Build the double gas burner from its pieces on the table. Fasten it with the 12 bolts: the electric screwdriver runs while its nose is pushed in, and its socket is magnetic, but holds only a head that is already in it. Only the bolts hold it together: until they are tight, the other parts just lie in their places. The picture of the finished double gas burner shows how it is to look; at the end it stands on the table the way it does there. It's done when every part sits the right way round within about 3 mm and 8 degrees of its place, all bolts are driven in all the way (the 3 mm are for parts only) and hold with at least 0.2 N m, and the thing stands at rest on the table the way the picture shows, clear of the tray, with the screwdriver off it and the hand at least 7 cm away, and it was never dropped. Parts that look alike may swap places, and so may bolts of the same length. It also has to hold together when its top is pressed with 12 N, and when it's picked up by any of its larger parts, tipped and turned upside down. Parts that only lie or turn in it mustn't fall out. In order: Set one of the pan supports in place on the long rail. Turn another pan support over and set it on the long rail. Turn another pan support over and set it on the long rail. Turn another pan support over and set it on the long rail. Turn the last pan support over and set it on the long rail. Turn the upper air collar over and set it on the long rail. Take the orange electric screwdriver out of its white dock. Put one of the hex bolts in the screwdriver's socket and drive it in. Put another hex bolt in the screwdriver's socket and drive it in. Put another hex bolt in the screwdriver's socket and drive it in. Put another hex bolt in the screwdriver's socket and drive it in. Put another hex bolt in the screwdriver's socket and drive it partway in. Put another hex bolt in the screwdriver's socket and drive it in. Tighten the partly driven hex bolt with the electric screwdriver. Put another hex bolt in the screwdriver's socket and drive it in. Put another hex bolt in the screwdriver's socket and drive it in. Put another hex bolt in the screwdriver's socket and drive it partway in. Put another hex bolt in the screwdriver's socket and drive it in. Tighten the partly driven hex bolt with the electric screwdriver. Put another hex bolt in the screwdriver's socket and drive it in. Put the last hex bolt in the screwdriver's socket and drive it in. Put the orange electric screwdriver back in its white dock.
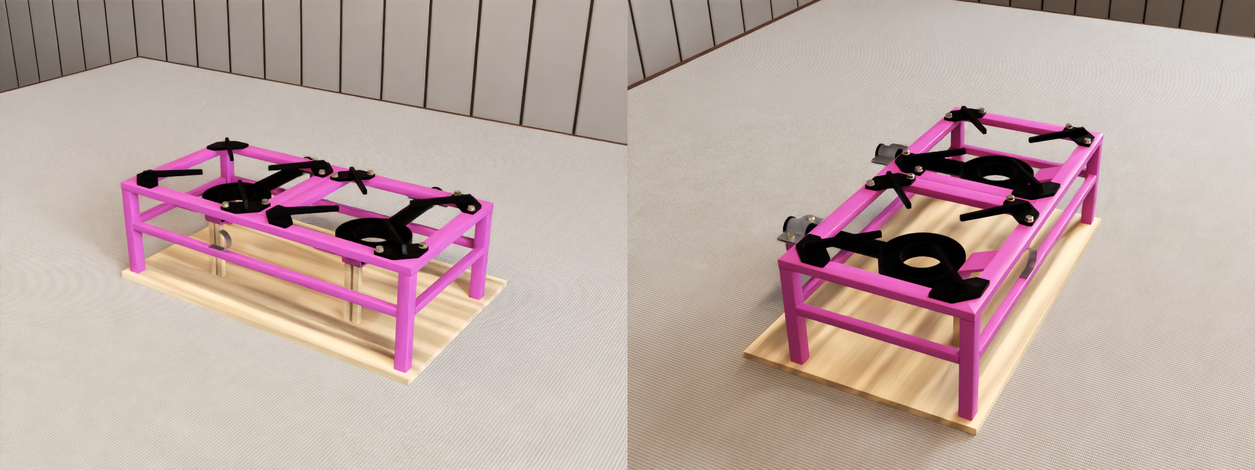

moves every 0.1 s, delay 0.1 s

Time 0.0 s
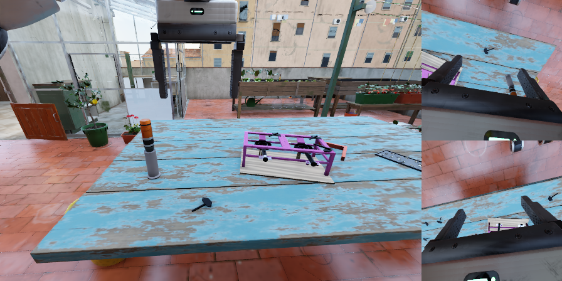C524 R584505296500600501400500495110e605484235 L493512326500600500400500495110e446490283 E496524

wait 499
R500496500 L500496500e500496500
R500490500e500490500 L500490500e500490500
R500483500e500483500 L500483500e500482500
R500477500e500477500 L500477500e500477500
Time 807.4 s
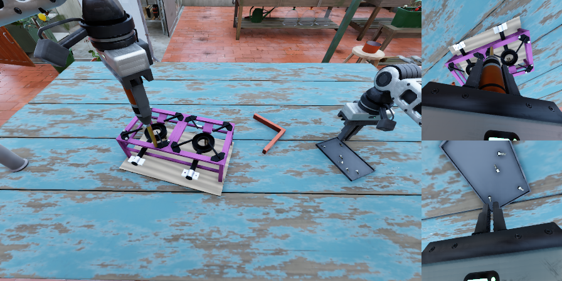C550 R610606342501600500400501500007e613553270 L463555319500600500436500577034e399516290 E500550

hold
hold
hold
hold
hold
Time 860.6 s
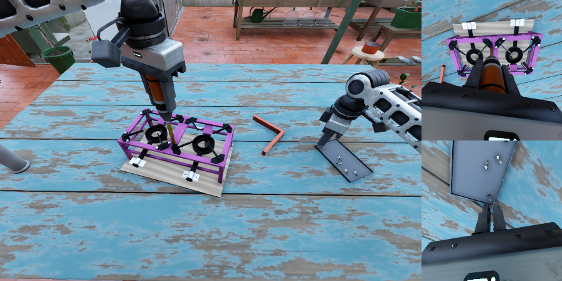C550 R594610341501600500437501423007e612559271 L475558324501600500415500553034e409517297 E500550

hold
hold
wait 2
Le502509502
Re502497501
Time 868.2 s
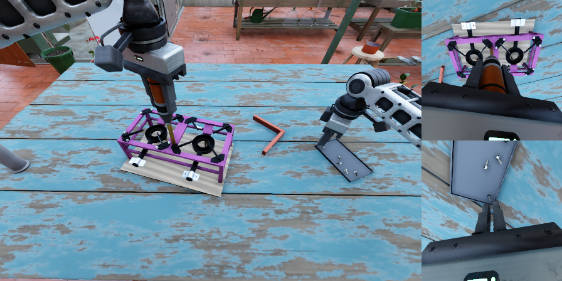C550 R594610341501600500437501423007e613558271 L475559324500600501415500553034e409520298 E500550

hold
hold
hold
hold
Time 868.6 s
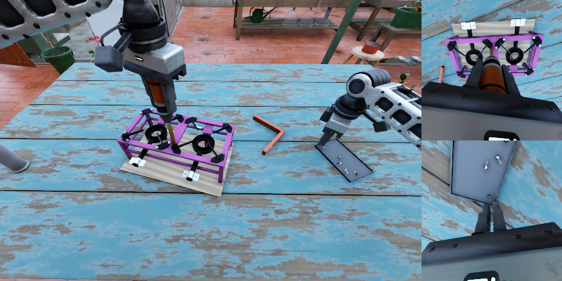C550 R594610341501600500437501423007e613558271 L475559324500600501415500553034e409520298 E500550

hold
hold
hold
hold
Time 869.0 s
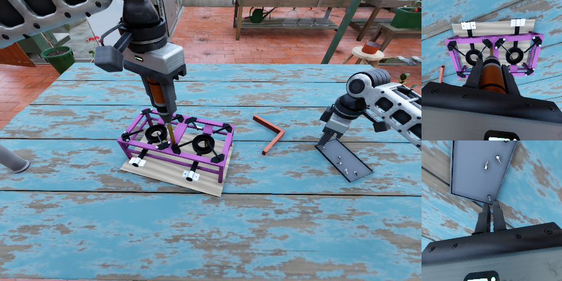C550 R594610341501600500437501423007e613558271 L475559324500600500415500553034e409520298 E500550

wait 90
R501501500499500501504 L500503500
R503502498497500502500 L500501500
R506504496495501504500 L500498500
R508506495493502506500 L500494500
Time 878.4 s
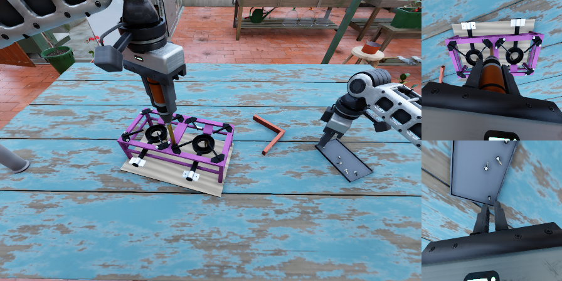C550 R594610340500600498437499423011e613558271 L475559324500600501415500553034e409520298 E500550

R509508494493502506500 L500491500
R507508495495501504500 L500484501
R504507497497500503500 L501481501
R501506499 L501484501
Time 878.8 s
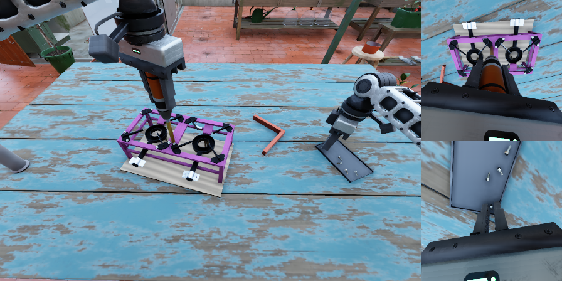C550 R598613338492599489435486425011e612558272 L475556324500600500415500553034e410518298 E500550

R500505500 L501489501
hold
R500501500500500499496 L500497500
L500499500
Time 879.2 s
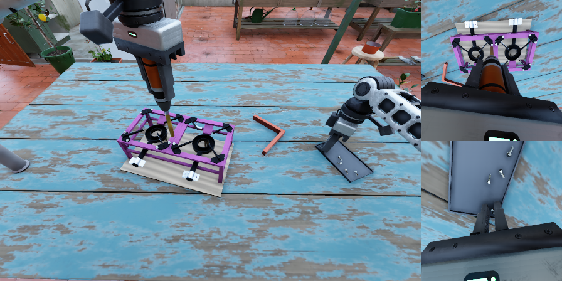C550 R598615338490599488436485425011e611559272 L476551324501600500415500553034e411516298 E500550

R500500500500500500500
hold
hold
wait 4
Re495509500 Le506523506
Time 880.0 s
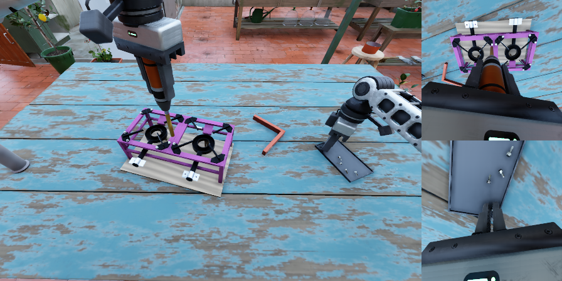C550 R598615338491599488436485425007e611559272 L476551324500600500415500553034e411516298 E500550

hold
hold
hold
R500499500
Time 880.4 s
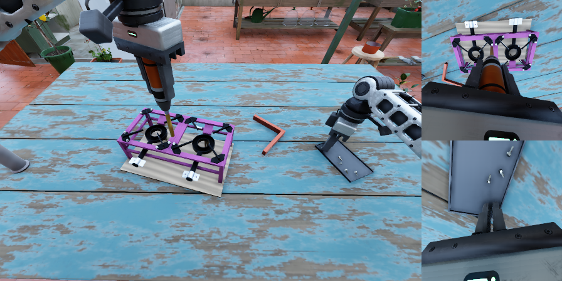C550 R598615338491599488436485425007e610561272 L476551324501600500415500553034e413522300 E500550

R500497500
R501495500
R503494499
R506496498
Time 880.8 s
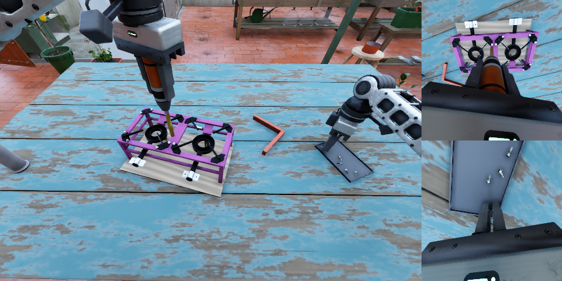C550 R598614338491599488436485425007e610561272 L476551324500600500415500553034e413522300 E500550

R510498496
R513500495
R512501496
R507503497
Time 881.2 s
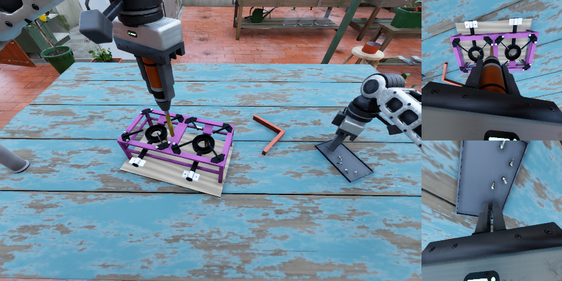C550 R602613336491599488436485425007e612560271 L476551324501600500415500553034e413522300 E500550

R504505499
R501505500
R500504500
hold
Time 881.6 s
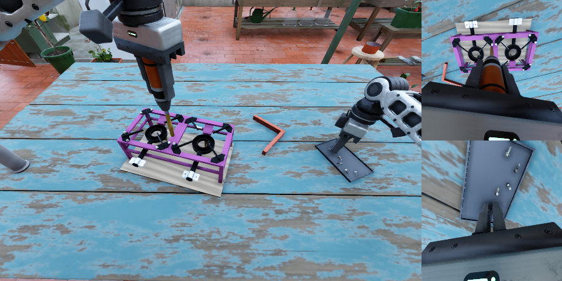C550 R604614336491599488436485425007e612560270 L476551324501600500415500553034e413522300 E500550

R500500500500500500507
R500500500
hold
hold
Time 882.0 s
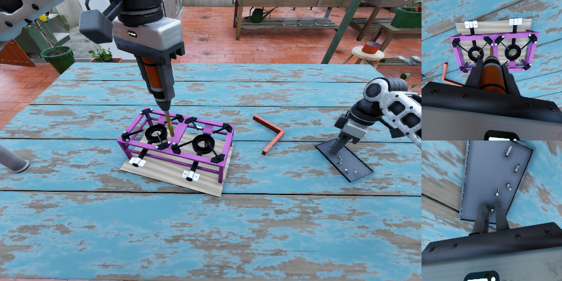C550 R604615336491599488436485425014e612560270 L476551324501600500415500553034e413522300 E500550

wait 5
Re495508500
hold
hold
hold
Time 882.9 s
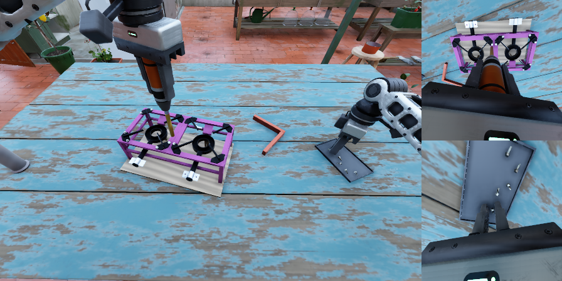C550 R604615336490599488436485425014e611562270 L476551324501600500415500553034e413522300 E500550

R500498500
R500496500
R498494502502500498500
R496493503504500497500
R494492505506500495500
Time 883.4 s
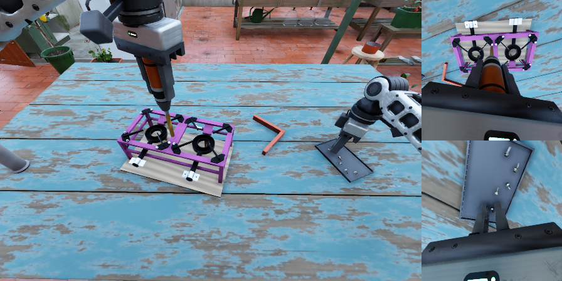C550 R604613336492599489436486425014e611562270 L476551324500600500415500553034e413522300 E500550

R493493506507500494500
R493495505506500495500
R495496503504500497500
R498498502502500498500
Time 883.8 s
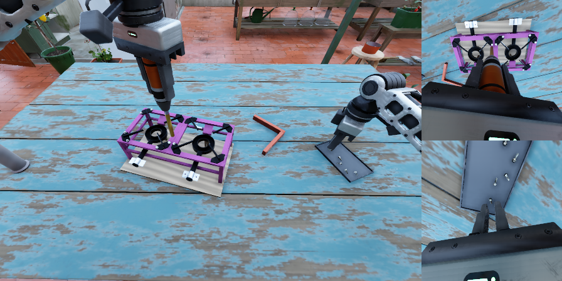C550 R601611338499600498435498424014e612562268 L476551324501600500415500553034e413522300 E500550

hold
hold
hold
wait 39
R500501500500501500495
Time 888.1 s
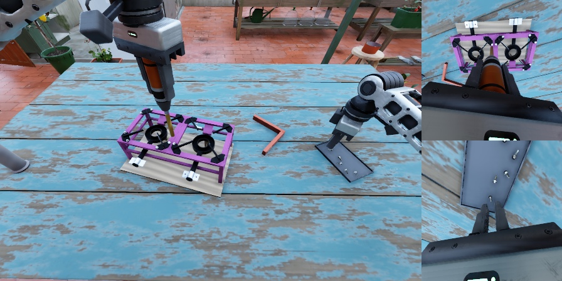C550 R600610339501600500435500424014e612562268 L476551324501600500415500553034e413522300 E500550

R500503500500502500500
R500505500500502500500
R500508500500503500500
R500509500500503500500
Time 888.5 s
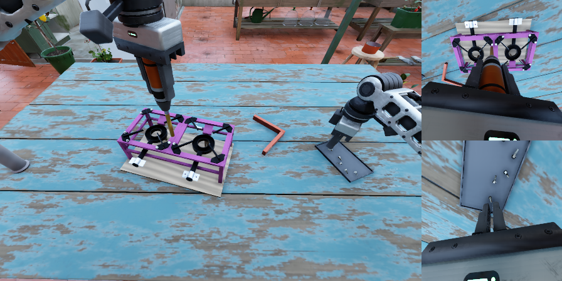C550 R600611339501600500433500425007e612562268 L476551324501600500415500553034e413522300 E500550

R500509500
R500507500
R500505500
R500503500
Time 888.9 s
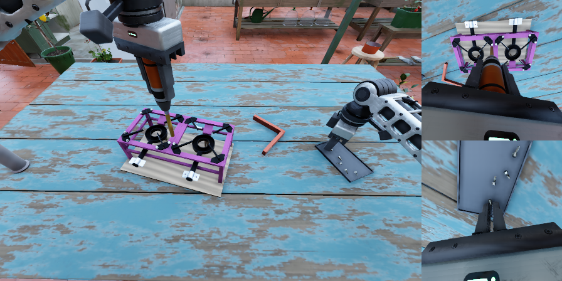C550 R600615339501600500431500427007e611564268 L476551324501600500415500553034e413522300 E500550

hold
R500500500500500500493
hold
hold
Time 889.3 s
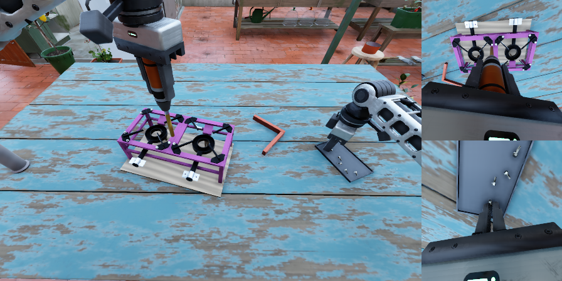C550 R600616339501600500431500427002e611564268 L476551324501600500415500553034e413522300 E500550

hold
hold
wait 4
Re496506499
hold
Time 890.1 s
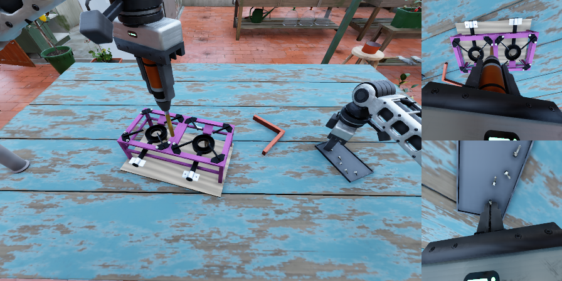C550 R601615339501600500431500427002e611564268 L476551324501600500415500553034e413522300 E500550

hold
hold
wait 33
R500498500 L505499499500499500500e503495501
R499495499500501501500 L511498499500498500500e506488502
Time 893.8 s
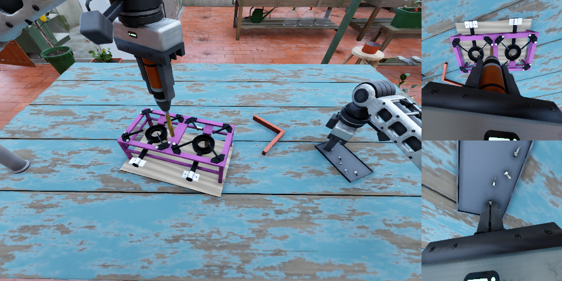C550 R600616339501600500431500427002e610565268 L476551324501600500415500553034e413522300 E500550

R496491498499504503500 L522498499500496500500e513481504
R491489497498508505500 L531498498500494500500e521476505
R482489496496514508500 L541499498500492500500e531475506
R474489493494520511500 L547497499500491500500
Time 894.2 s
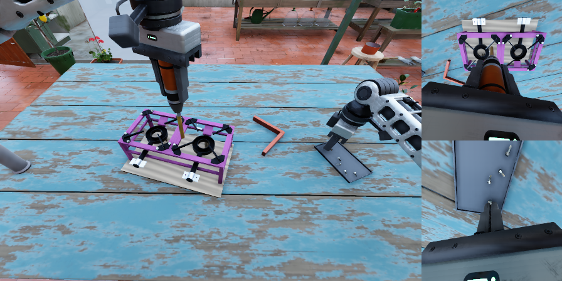C550 R599613338497600498427497432002e610566268 L484552324500600500412500548034e418516301 E500550

R467490491490524514500 L551497498500490500500
R463492491487527516500e496500504 L552497498500490500500e547491506
R461493491485528516500e500496504 L551498497501490499500
R462493490484528515500e502496501 L549498496501490499500
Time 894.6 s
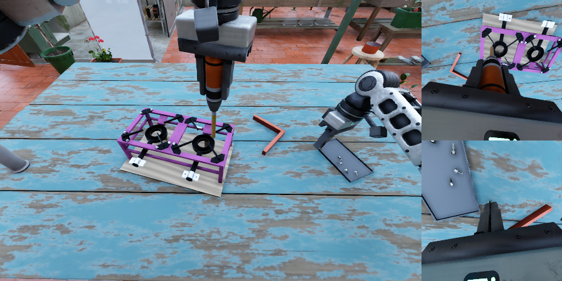C550 R585608335476597490411474462002e608567270 L505550323500600499406500535034e437509305 E500550

R461493490482527515500 L541500496500492500500
R461492490479527514500e494507501 L531502498500494500500
R461492489477526513500 L519503499
R461492490476524513500 L510502500501498499500
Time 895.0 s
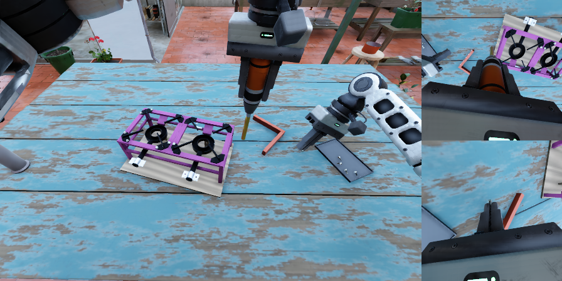C550 R568605331451585481413451509002e607568270 L523551322500600499403500523034e454508304 E500550

R462491490475522513500 L504501500
R462490490473521512500
R462490491471519510500
R462490491470517510500
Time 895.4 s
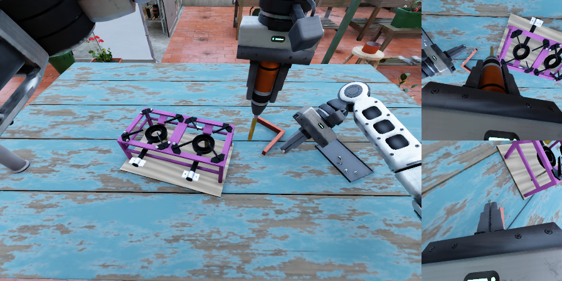C550 R552601326429565473433449554002e602573270 L526551321500600500402500521034e456508304 E500550

R463490491469516510500
R464489491468514510500
R467490492470511509500
R471492493474508507500
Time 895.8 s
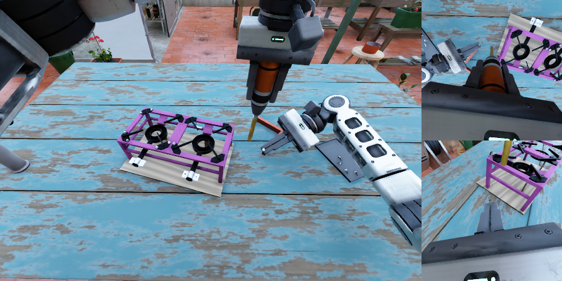C550 R536597322414540468456474586002e596580269 L526551321500600500402500522034e456508304 E500550

R478494495480505505500
R486496497487503503500
R493498498493502502500
R497499499
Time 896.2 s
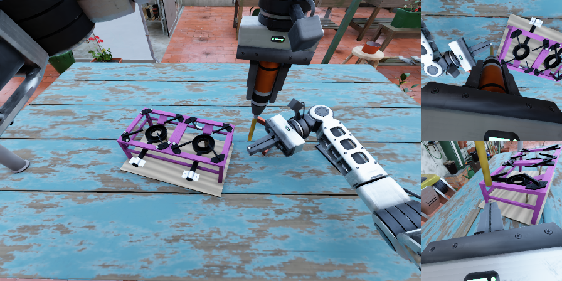C550 R526594320409523466465499594002e591583268 L526551321500600500402500522034e456508304 E500550

hold
hold
hold
hold
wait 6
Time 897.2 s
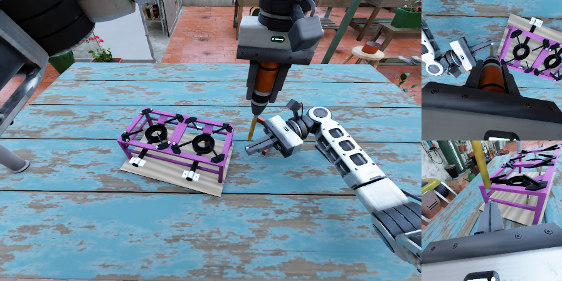C550 R525594320408521466465500594002e591584268 L526551321500600500402500522034e456508304 E500550

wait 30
L499504498
L499512496
L498515496
L499512498
L500508499
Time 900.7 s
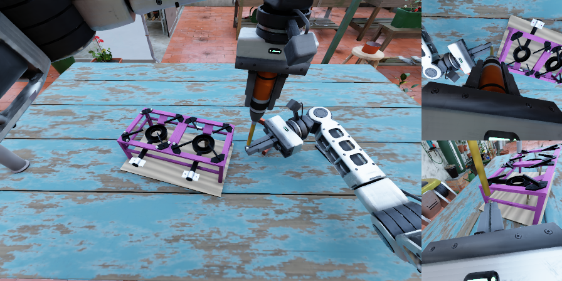C550 R525594320408521466465500594002e591584268 L525556320500600500402500522034e455510305 E500550

L500506499
L500503500500503500500
R500499500 L500501500500507500500
L500501500500510500500
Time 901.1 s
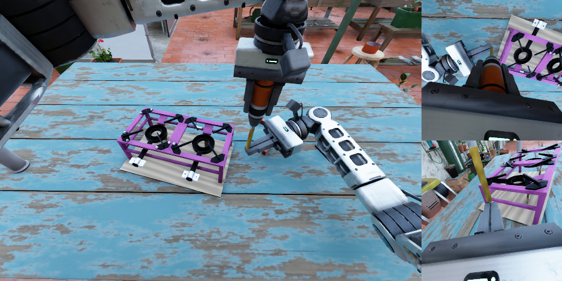C550 R525594320408521466465501594002e591584268 L525558320501600500403501523034e455512305 E500550

L500501499500512500500
L500501500500512500500
L500500500500512501500
L500500500499512501500
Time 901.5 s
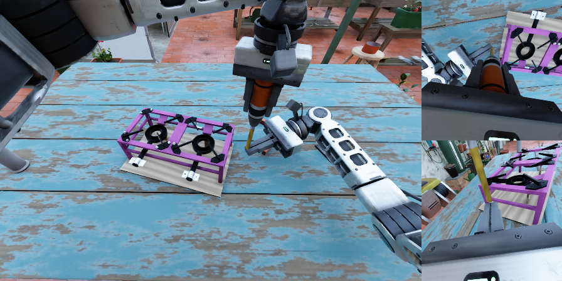C550 R525594320408522466465500594002e591584268 L525559320501600500408501539034e455513305 E500550

L500501499500512500500
L499500499500513500500
L499500500500513500500
L500500500499508500500
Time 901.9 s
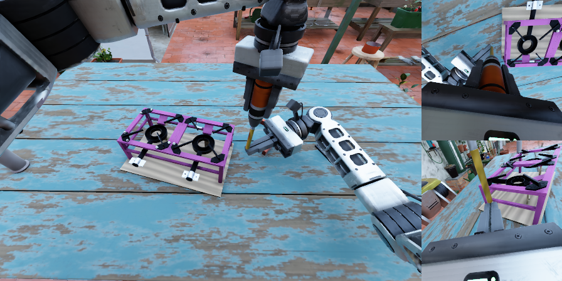C550 R525594320408521466465500594002e591584268 L525559320501600501416500555034e455513305 E500550

L500499500499503501500
L500499499500501501500
hold
Le505530504
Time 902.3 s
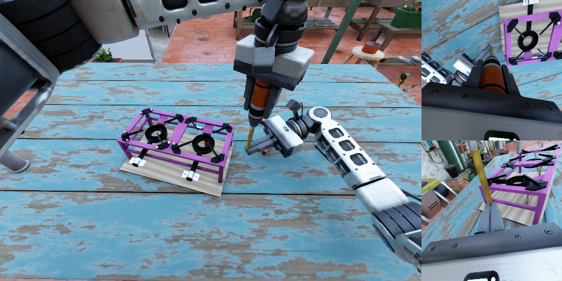C550 R525594320408521466465500594001e591584268 L525559320500600500421500561034e455514305 E500550

Re500499501
Le502512500
hold
R501498501500500500500
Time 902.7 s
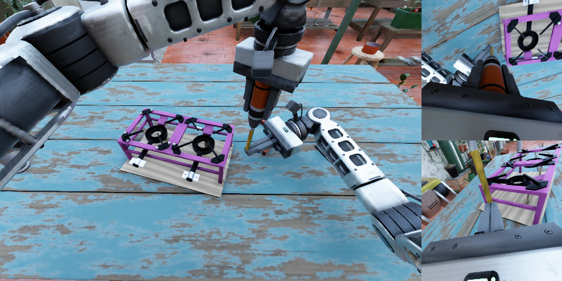C550 R525595320408521466465501594001e591584268 L525560320500600500421500561034e456522306 E500550

hold
hold
hold
hold
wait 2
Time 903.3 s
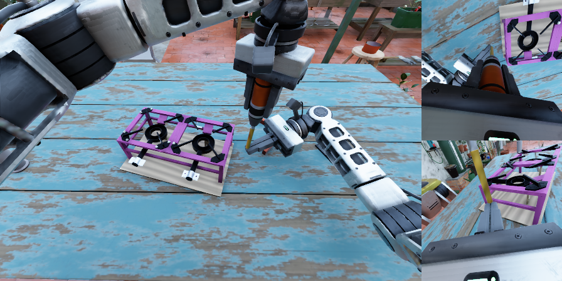C550 R525593320408521466465500594001e591584268 L525558320501600501421500561034e456521306 E500550

hold
hold
hold
hold
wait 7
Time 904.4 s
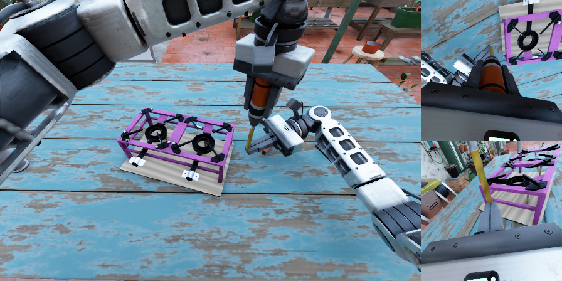C550 R525593320408521466465500594001e591584268 L525558320501600501421500561034e456521306 E500550

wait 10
R500500500500500500514
R500500500500500500512
hold
hold
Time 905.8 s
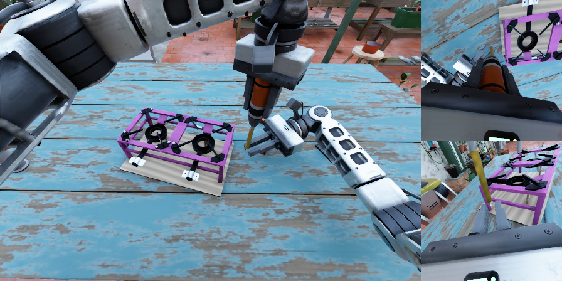C550 R525593320408521466465500594015e591584268 L525558320500600500421500561034e456521306 E500550

R501500500 L500497500
R504499501 L499493500e498492500
R509499502503500500496 L494488500e493485500
R514499503507499500500 L487482500e486480499
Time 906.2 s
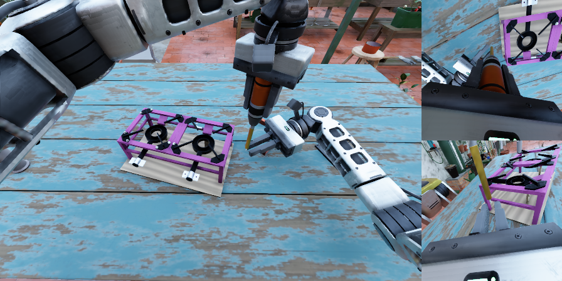C550 R527594321408521466465500594007e591583268 L525557320500600500421500561034e456520306 E500550

R519501503514497500500 L477480499e476476498
R524502504521496500500 L467481497e466476497
R526504502527494500500 L458487496
R528506500531492500500 L452495496e452492495
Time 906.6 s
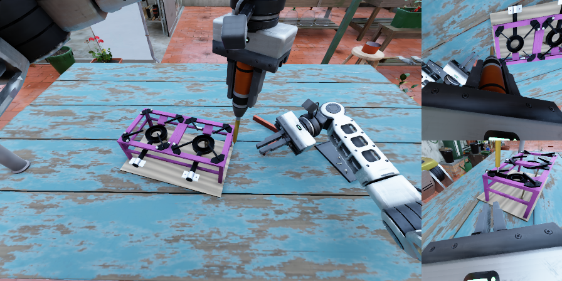C550 R536595322410529468461478589008e594581268 L513550319500600500421500561034e446511305 E500550

R528506500533490499500 L448500496e448492491
R529505501534488498500 L446502494
R528505501534487498500e517489495 L450504494
R528505501533486498500e520487494 L459506495
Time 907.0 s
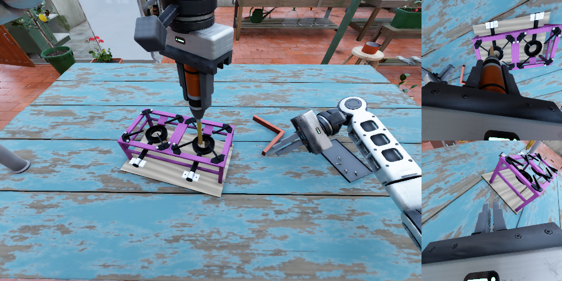C550 R548597322415545472448440561008e600579266 L491551317501600500421500561034e425509302 E500550

R529506501532484498500 L470506497
R529506501532483497500 L481506499
R528506501531482497500 L489506500e490501495
R528506500530481496500 L496504499
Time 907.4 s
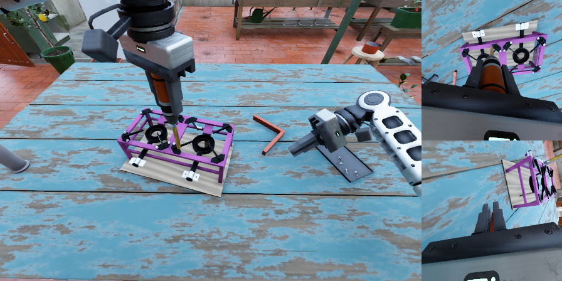C550 R560599323423560478437424514008e607574263 L480554316500600500421500561034e412512298 E500550

R529506499530479495500 L499501499
R529505500529478495500 L500500500
R528505500527477495500
R528505501526476494500
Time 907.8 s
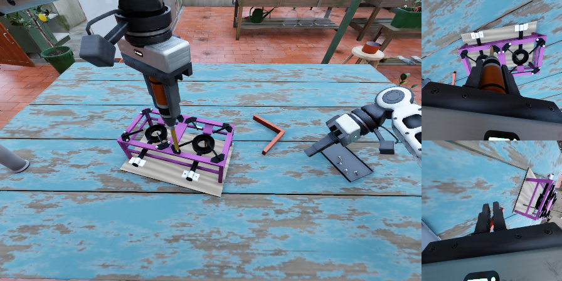C550 R572601323433573485436433462008e611570260 L479554316500600500421500561034e411512297 E500550

R529505501526476493500
R528504501525475493500
R528505501524474492500
R529505501522473491500
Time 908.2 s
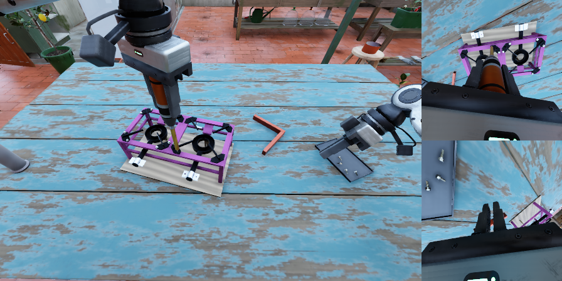C550 R585603323445583492453461421008e615567256 L479554316500600500421500561034e411512297 E500550

R528505501520473491500
R526505501518474491500
R523506501515478492500
R517507501511484494500
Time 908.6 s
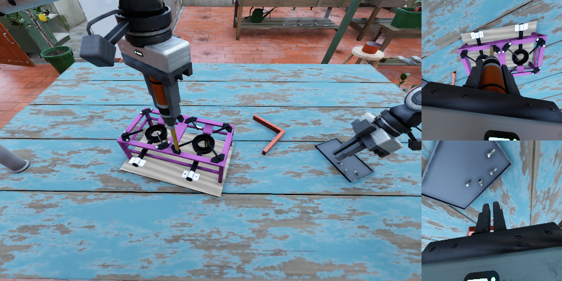C550 R596606324459591498485491402008e619563253 L479554316500600500421500561034e411512297 E500550

R511507501507490497500
R505506500503495498500
R502504500501498499500
hold
